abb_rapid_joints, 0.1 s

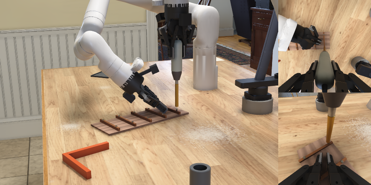R joints 3 69 -43 84 8 72 129, 324 -52 32, -72 13 -68, 17 99 0, 10. L joints 43 22 -22 99 9 61 2, 272 -31 218, 0 0 -100, -94 -35 0, 36. Camera 678 1230 450, -21 -94 -27, -97 22 -3
T_ROB_R: MoveAbsJ [3.2,69.1,-43.1,84.4,8.3,72.4,129.0], vmax, fine, tool0;
T_ROB_R: g_MoveTo 10.0;
T_ROB_L: MoveAbsJ [43.2,21.9,-22.0,98.5,9.0,61.3,1.7], vmax, fine, tool0;
T_ROB_L: g_MoveTo 35.7;

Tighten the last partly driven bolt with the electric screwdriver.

T_ROB_R: MoveAbsJ [3.3,69.4,-42.8,84.6,8.6,71.9,129.0], vmax, fine, tool0;
T_ROB_L: MoveAbsJ [43.0,21.9,-21.9,98.9,9.0,61.0,1.8], vmax, fine, tool0;
T_ROB_L: g_MoveTo 25.8;
